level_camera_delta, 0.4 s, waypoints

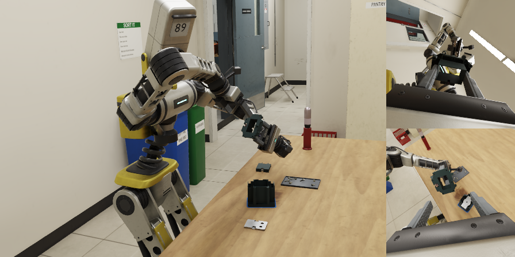R 148 317 1445, 49 75 44, 65 1 -76, 91. L 223 410 1535, -61 -59 -52, 41 -80 43, 58. Base. Camera 667, -1 25 97, 100 6 0

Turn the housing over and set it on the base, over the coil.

R518521519504501493500 L482477460493506516487 B500500499
